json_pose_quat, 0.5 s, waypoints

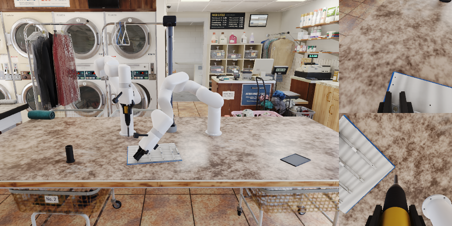R 295 -279 247, 0 2 -100, -57 -82 -1, 35. L 526 -186 43, 30 -64 -71, -90 -43 0, 10. Camera 1715 -6 627, -96 0 -27, 0 100 0
{"right": {"position": [0.295, -0.279, 0.247], "rotation": [0.007, -0.954, 0.300, 0.002], "gripper": 0.035}, "left": {"position": [0.526, -0.186, 0.043], "rotation": [0.203, 0.782, -0.494, 0.321], "gripper": 0.010}}

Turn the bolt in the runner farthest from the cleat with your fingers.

{"right": {"position": [0.295, -0.279, 0.248], "gripper": 0.000}, "left": {"gripper": 0.000}}
